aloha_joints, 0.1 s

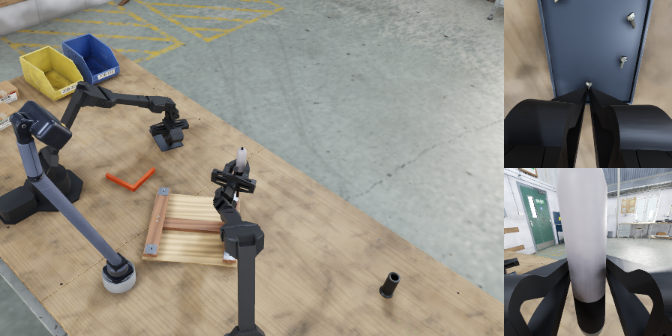R joints 53 26 97 -135 43 -37, 508 -36 208, 91 41 0, 41 -91 1, 32. L joints 12 33 83 0 65 -101, 533 367 15, 0 0 -100, 92 -39 0, 2. Camera -453 -778 1339, 59 43 -69, 66 -74 10
[0.216, 0.573, 1.442, -0.003, 1.126, -1.758, 0.03, 0.928, 0.455, 1.691, -2.353, 0.744, -0.651, 0.48]

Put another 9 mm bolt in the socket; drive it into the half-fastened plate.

[0.216, 0.573, 1.442, -0.003, 1.126, -1.758, 0.00, 0.928, 0.455, 1.692, -2.356, 0.745, -0.647, 0.32]
